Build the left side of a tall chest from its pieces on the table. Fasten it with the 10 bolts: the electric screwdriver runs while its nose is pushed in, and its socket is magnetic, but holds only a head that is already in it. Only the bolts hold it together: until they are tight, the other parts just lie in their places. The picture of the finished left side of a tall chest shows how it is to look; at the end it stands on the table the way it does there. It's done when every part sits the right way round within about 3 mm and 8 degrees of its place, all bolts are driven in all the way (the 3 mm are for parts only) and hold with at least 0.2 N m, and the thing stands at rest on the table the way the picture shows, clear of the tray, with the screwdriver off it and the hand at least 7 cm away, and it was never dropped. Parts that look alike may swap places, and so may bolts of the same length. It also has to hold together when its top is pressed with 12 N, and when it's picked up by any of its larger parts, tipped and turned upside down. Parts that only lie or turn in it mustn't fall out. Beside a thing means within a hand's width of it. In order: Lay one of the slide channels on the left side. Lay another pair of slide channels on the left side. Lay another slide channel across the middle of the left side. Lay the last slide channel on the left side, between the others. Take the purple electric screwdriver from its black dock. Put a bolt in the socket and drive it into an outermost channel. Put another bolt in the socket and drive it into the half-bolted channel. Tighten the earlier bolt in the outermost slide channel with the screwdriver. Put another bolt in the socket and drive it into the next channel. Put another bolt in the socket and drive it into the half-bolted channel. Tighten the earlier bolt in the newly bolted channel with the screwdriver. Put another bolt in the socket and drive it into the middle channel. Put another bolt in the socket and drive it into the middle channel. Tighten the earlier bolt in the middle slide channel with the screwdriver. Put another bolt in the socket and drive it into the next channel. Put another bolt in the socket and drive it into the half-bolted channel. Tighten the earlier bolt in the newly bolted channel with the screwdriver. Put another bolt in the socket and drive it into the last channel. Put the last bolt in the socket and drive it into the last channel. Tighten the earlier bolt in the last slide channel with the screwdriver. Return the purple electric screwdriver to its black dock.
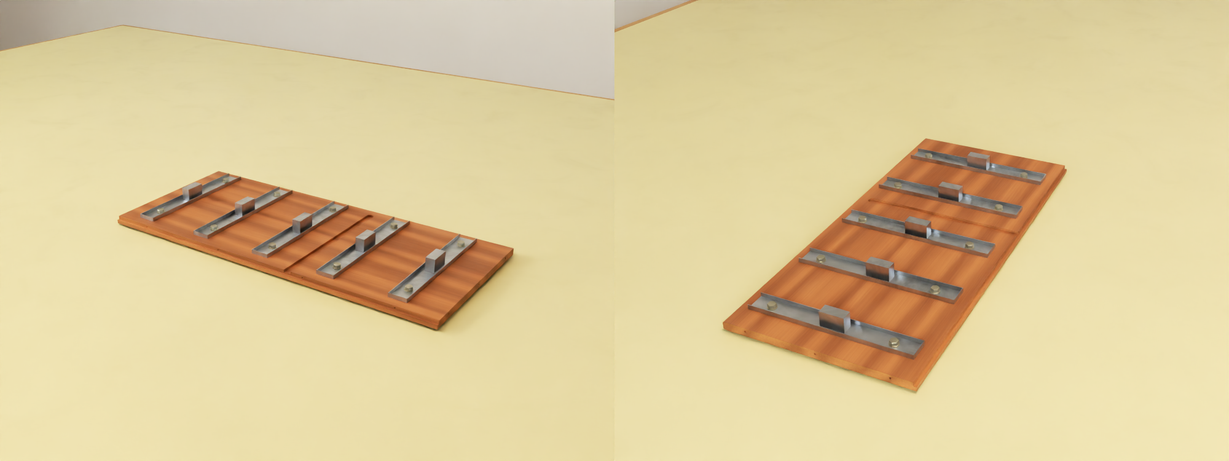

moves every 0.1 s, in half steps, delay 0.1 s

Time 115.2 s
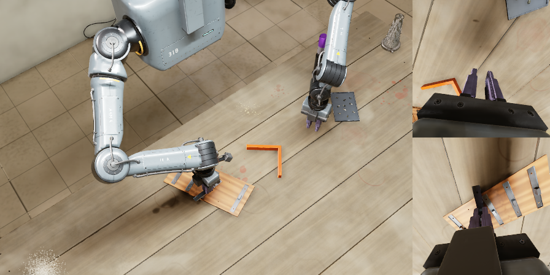C555 R480880465500600500422500563007e421784430 L572870522500600501588501452022e592765583

R547510516501466498500
R528526511500476500500
R517538505500486500500
R508536502
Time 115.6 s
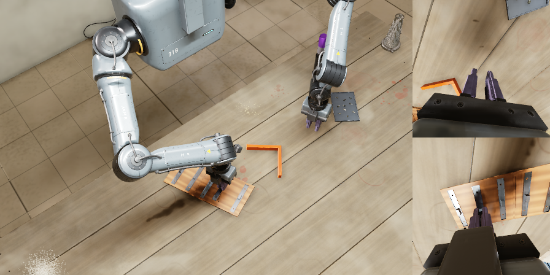C555 R488884467500600500412500547007e430786433 L572870522500600501588501452022e592765583

R500526500
R500512500
hold
R500500500
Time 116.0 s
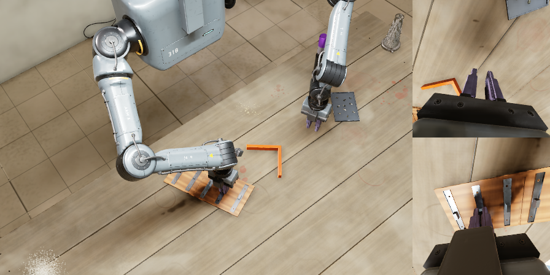C555 R488888467500600500411500547007e430787434 L572870522500600501588501452022e592765583

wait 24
R500502500
R500506500
R500508500
R500506500
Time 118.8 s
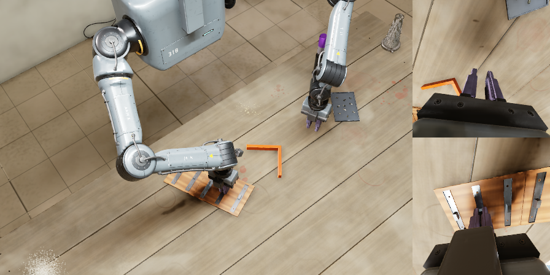C555 R488889467500600500412500547007e430788434 L572870522500600501588501452022e592765583

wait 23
R500502500500500500515
hold
hold
hold
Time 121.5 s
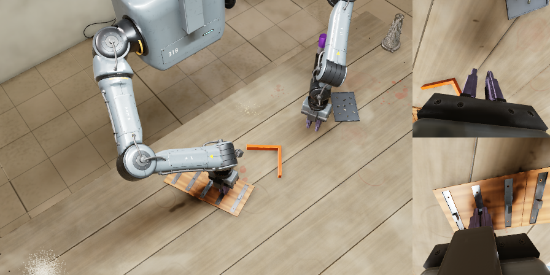C555 R488890467500600500412500547009e430788434 L572870522500600501588501452022e592765583

hold
hold
hold
R500490500
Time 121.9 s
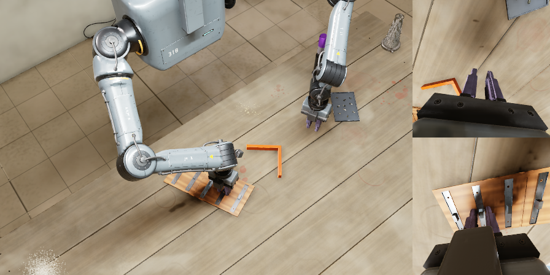C555 R488890467500600500412500547022e430788434 L572870522500600501588501452022e592765583

R500478500
R501462498
R500444500
R500446500e503468484
